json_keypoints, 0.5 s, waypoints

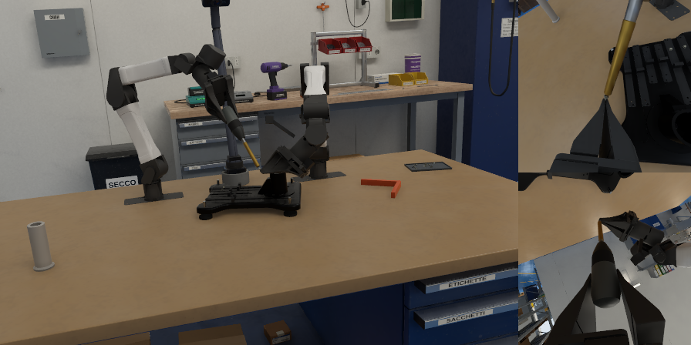R 286 -52 1045, 82 29 -49, -20 95 23, 37. L 392 14 903, -8 -73 -68, -80 45 -39, 1. Camera 1686 -300 1251, -94 22 -26, 24 97 -6
{"right": {"points": [187.1, -87.0, 1103.6, 291.4, -79.2, 1038.0, 279.8, -24.5, 1051.3]}, "left": {"points": [401.3, 101.8, 984.2, 383.1, 19.3, 898.4, 400.3, 9.6, 906.7]}}

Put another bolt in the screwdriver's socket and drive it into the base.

{"right": {"points": [187.2, -87.1, 1103.1, 290.5, -74.5, 1038.8, 280.9, -29.3, 1049.8]}, "left": {"points": [400.6, 101.3, 987.7, 382.0, 17.8, 903.0, 398.2, 8.8, 910.7]}}
